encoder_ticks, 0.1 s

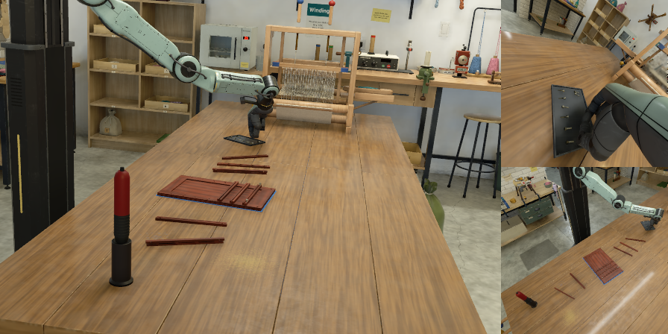R joints -39 47 38 36 -79 -83, 520 511 17, 1 -2 -100, -46 89 -2, 0, tips 23 49 128, 25 64 129, 8 54 76, -13 52 67. Torso joints 611. Base. Camera 1140 -1741 566, -26 93 -28, 96 29 7
1604,2580,2485,2454,1146,1100,0,23,49,128,25,64,129,8,54,76,-13,52,67,611,0,0,2048

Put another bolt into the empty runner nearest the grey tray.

1626,2521,2609,2453,1083,1152,0,24,53,125,26,60,127,8,54,76,-13,52,67,611,0,0,2048
